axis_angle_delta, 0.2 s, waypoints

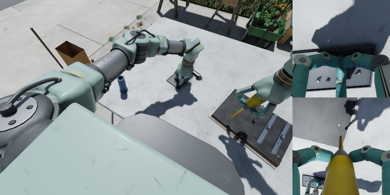R 472 -189 946, 0 -1 -100, -85 53 0, 28, tips 0 -22 132, 19 11 132, -19 11 132. L 608 93 763, 0 -1 -100, -99 -14 1, 0, tips 0 7 133, 7 -4 133, -6 -4 133. Base. Head 30 59. Camera 87 33 1374, 45 26 -85, 50 -87 0

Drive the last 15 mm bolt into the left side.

right position: 0.5 1.8 1.0; rotation: 0.22 0.13 -0.97 8.3; gripper: 1.3; thumb: 0.0 1.9 -1.4; index: -2.8 -1.7 -2.6; middle: 2.6 -1.4 -2.0
left position: 0.0 0.0 0.6; gripper: 0.0; thumb: 0.0 -0.4 -0.3; index: -0.5 0.3 -0.4; middle: 0.6 0.4 -0.4
base: 0.0 0.0 0.0
head: -0.1 0.0
